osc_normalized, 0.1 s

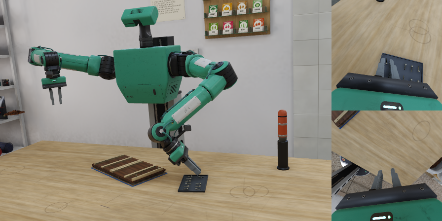R 482 -292 272, -1 0 -100, 70 -71 -1, 24. L 599 467 32, -22 62 -75, 94 33 -1, 13. Base. Camera 1797 937 528, -88 -43 -19, -42 90 -8

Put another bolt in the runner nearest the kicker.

[0.000, 0.000, 0.000, 0.000, 0.000, 0.000, 0.56, 0.000, 0.003, -0.009, 0.000, -0.006, 0.014, 0.76, 0.000, 0.000, 0.000]
